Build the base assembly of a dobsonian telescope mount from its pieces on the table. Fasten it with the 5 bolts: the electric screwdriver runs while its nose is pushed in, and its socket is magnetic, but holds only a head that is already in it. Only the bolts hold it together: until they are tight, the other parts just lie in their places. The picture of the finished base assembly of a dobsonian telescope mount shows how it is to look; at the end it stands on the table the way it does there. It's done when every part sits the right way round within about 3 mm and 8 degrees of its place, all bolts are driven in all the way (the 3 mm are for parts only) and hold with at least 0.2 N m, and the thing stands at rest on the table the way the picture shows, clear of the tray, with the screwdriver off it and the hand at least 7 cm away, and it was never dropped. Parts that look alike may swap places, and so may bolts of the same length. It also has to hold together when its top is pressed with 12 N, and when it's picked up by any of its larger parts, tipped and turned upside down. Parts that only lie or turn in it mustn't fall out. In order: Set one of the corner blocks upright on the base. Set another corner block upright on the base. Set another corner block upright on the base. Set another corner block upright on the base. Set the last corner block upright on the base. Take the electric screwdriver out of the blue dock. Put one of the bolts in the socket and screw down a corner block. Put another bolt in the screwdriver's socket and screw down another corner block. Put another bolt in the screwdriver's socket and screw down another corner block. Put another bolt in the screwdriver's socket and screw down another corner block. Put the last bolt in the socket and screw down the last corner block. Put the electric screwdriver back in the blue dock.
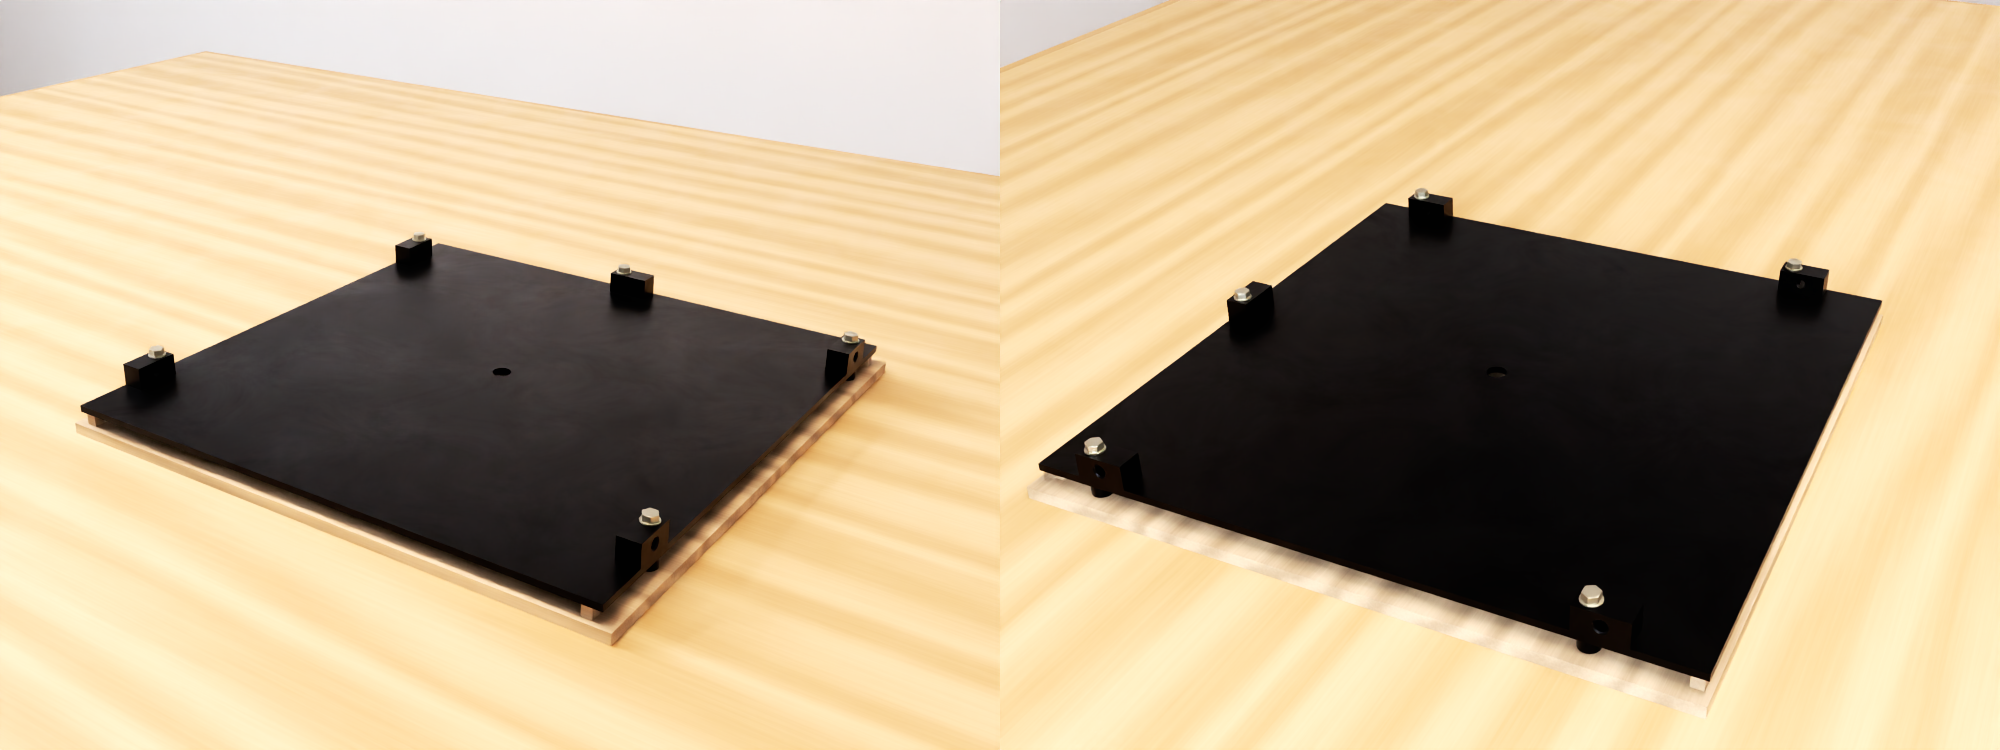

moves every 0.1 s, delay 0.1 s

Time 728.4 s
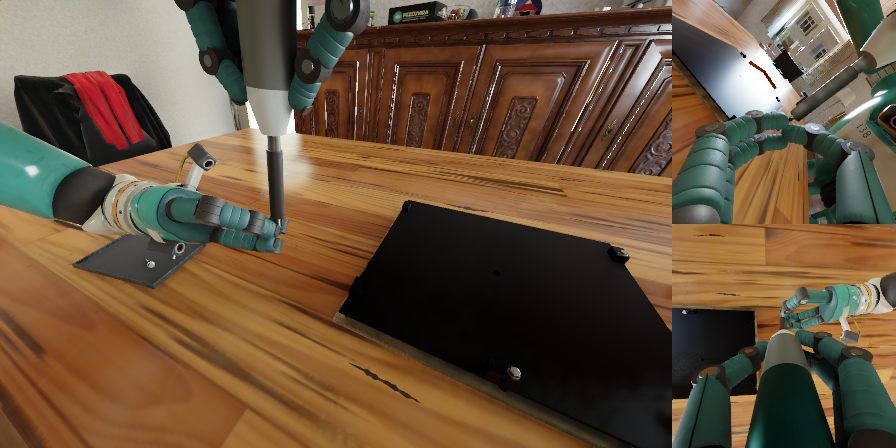C533 R489500298488599503409488541023t500478645i512519646m488518646e568461301 L487531298597503476486427433000t500506629i512496631m488497630e395473278

R499500499498518499500
R499500500498518500500
R499500500498518500500
R499500499498518500500
R499500499498518500500
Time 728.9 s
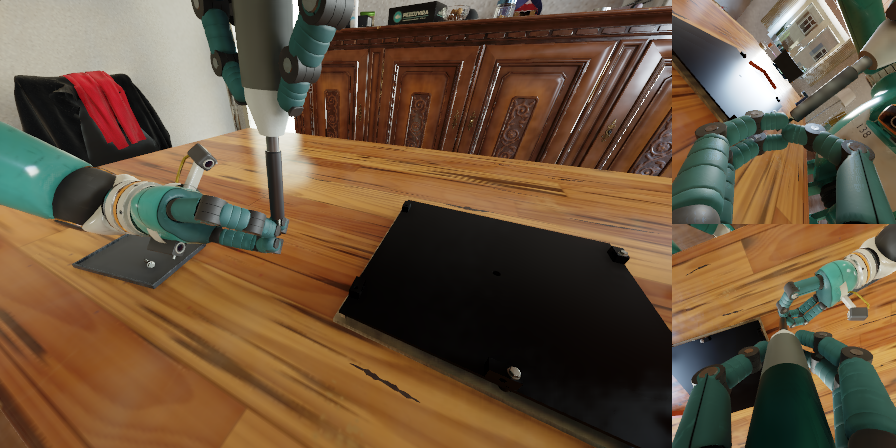C533 R489500298491599504429491570023t500478645i512519646m488518646e566461301 L487531298597503476486427433000t500506629i512496631m488497630e395473278

R497500500498513497500e492490500
R494500501498508494500e485480500
R494499501498504494500
R497499501
R500498500
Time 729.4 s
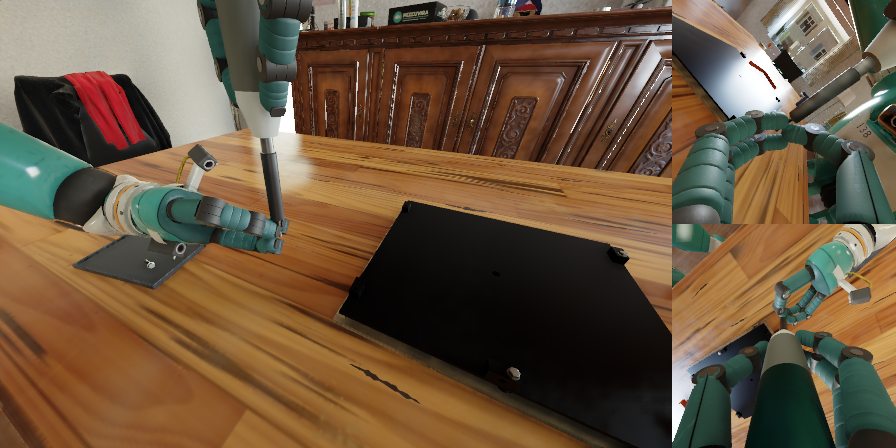C533 R487500298498600503445497584023t500478645i512519646m488518646e561456301 L487532297597503476486427433000t500506629i512496631m488497630e395473278

R501497499
hold
hold
hold
hold
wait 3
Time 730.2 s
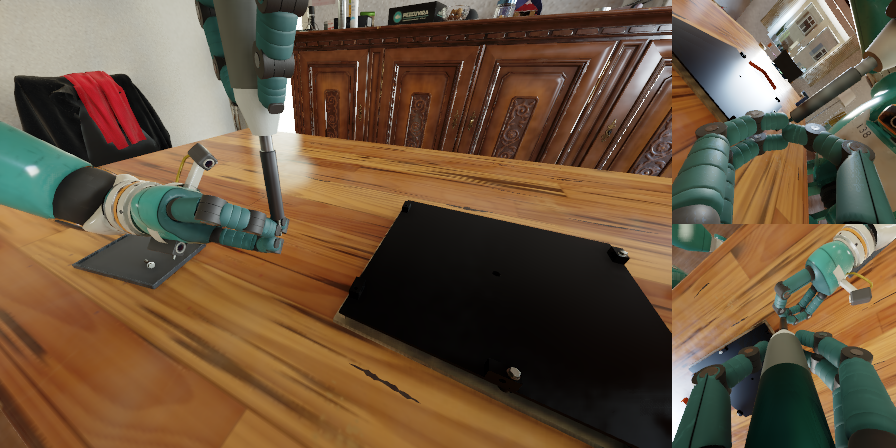C533 R487500298499600502445497583023t500478645i512519646m488518646e561455301 L487531297597503476486427433000t500507629i512496631m488497630e395473278

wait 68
L500501500t500498499i500501499m500501499
Lt500499500i500501500m500501500
Lt500501500i500499500m500499500
R500498500 Lt500503500i500497500m500497500
Lt500504500i500496500m500495500
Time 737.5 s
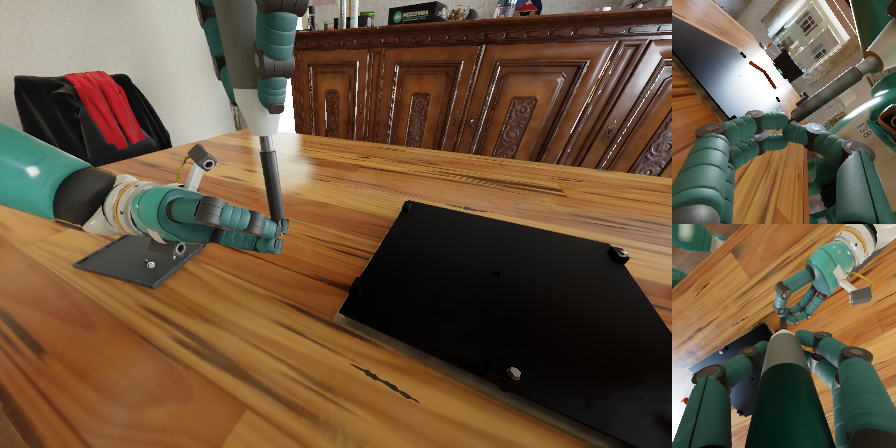C533 R487500298499600502445497583023t500478645i512519646m488518646e561455301 L487532298597503476486427433000t500508630i512496631m488497630e395473278

Lt500508501i500491500m500491500
Lt500508500i500491500m500490501
Lt500504499m500493500
Lt500501499i500497500m500496500
hold
